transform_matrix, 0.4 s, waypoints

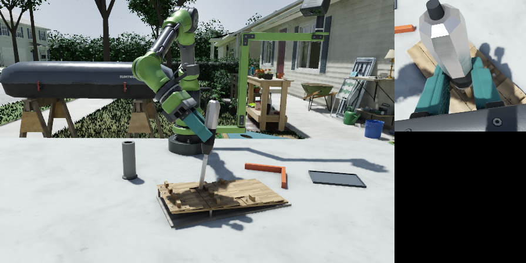R 459 45 183, 20 69 -70, 97 -24 4, 30. Camera 1157 4 359, -97 2 -24, 2 100 1
matrix: 0.138 0.970 0.199 0.459 0.686 -0.238 0.688 0.045 0.715 0.042 -0.698 0.183; gripper: 0.030

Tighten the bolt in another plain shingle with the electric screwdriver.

matrix: 0.142 0.970 0.197 0.461 0.651 -0.241 0.720 0.036 0.746 0.026 -0.666 0.177; gripper: 0.001
